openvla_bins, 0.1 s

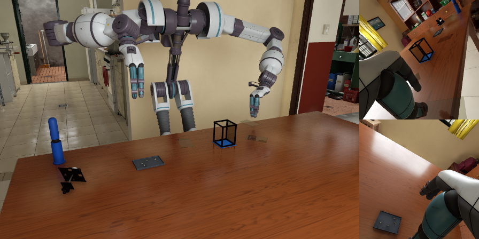R -164 -118 1031, 0 94 33, 23 32 -92, 119, tips 21 -13 152, 30 130 154, 6 130 155. L 412 -31 1484, -13 99 0, 49 6 87, 15, tips 21 -33 153, 23 -83 155, 8 -55 93. Base. Camera 522, 0 -94 -33

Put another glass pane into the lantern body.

128 128 128 128 128 128 255 128 128 128 128 128 128 128 128 128 126 128 129 126 125 129 33 128 128 128 128 128 128 128 128 128 128 128 128
